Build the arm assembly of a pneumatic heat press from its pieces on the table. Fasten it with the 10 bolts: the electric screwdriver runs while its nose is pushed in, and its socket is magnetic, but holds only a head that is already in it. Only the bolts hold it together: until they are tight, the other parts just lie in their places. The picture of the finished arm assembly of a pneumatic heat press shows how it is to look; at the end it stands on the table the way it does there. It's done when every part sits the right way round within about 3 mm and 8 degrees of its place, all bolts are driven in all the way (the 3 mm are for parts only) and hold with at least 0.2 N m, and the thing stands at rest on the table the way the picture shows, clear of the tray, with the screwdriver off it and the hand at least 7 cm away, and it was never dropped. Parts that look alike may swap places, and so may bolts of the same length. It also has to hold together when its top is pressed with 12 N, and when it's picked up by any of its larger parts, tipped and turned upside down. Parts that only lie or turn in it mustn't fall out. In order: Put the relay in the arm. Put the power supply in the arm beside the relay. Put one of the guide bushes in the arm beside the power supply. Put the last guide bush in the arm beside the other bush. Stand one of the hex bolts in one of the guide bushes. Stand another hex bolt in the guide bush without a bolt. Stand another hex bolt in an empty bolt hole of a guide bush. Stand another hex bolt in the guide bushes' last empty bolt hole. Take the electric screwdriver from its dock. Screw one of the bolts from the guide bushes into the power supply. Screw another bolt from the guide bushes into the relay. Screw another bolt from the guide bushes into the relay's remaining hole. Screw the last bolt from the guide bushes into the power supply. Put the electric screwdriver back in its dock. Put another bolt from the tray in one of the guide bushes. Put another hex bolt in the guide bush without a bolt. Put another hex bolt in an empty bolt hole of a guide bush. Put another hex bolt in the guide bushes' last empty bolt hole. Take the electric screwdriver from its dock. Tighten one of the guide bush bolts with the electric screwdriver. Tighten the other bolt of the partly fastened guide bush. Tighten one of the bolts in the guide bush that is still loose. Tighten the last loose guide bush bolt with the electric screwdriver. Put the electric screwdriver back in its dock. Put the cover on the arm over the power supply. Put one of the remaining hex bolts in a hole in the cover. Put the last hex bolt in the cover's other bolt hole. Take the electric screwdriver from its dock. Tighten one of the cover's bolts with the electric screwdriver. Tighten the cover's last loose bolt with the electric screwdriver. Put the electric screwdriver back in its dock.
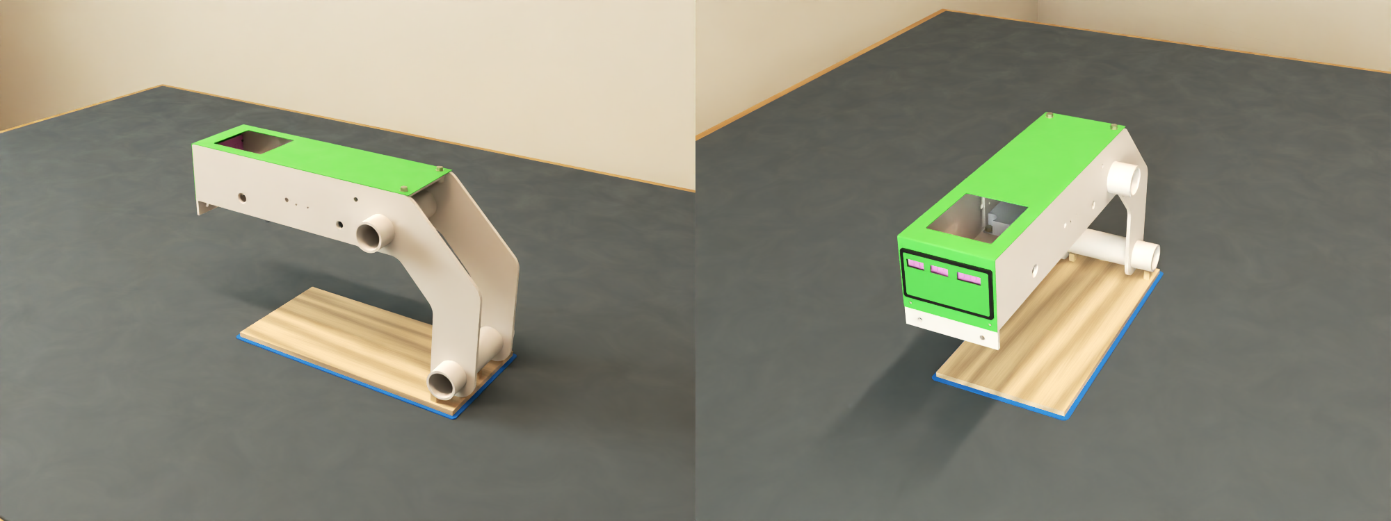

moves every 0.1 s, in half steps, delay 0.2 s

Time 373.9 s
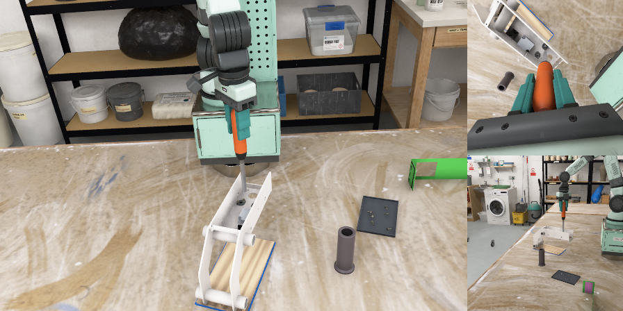C532 R494625468501600500454500589029e478522535

R500502500500560500500
R500500502500562500500
R500500500500566500500
R500500500500568500500
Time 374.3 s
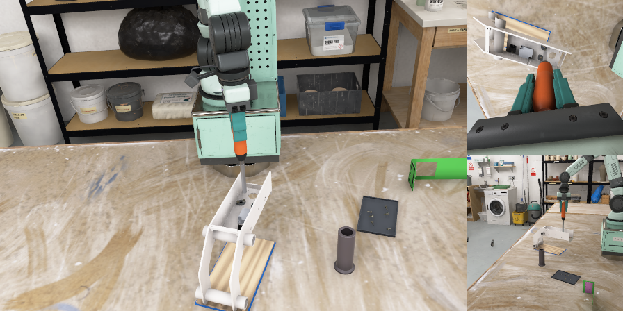C532 R494626468501600500498500600029e479522535

R500502500502570500500
R500502500502572500500
R500502500500574500500
R500502500500576500500
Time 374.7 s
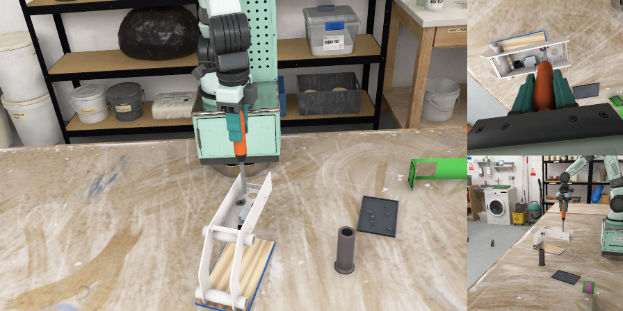C532 R494627468501600500548500588029e481522535

R500502500500578500500
R500502500500578500500
R500500500500578500500
R500500500500580500500
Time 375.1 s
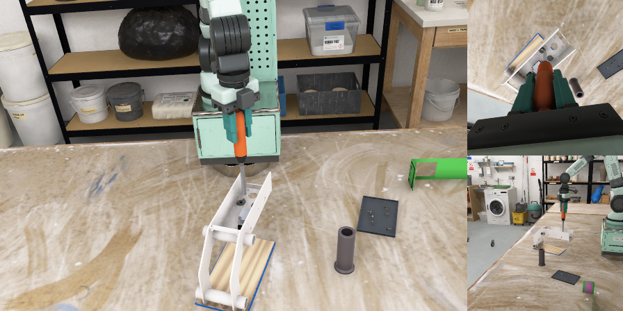C532 R494627468501600499588500548029e482522535

R500500502500578500500
R500502502500578500500
R502502500500578500500
R500502498500578500500
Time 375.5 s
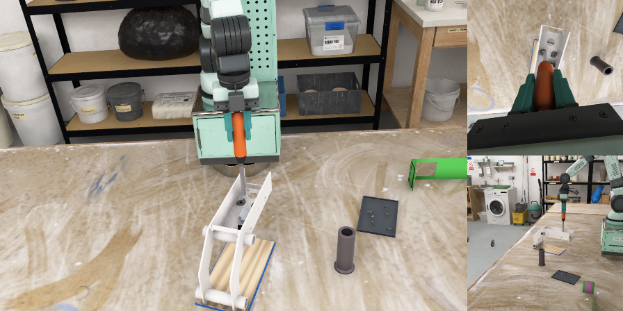C532 R494628469500600499600500491029e484522535

R500502498500576500500
R500502500500574500500
R500500500500574500500
R500500500500570500500
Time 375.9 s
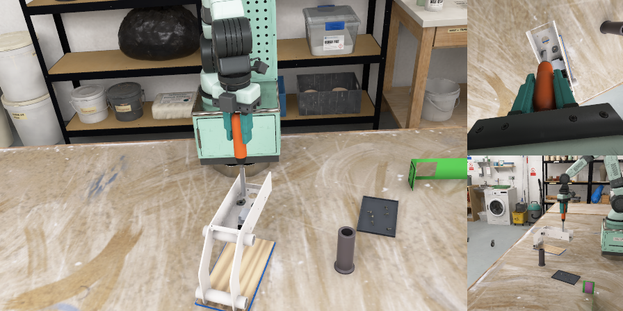C532 R494629468499600499579500438029e485522535

R500500500500568500500
R500502500500564500500
R500502500500564500500
R500500500500560500500
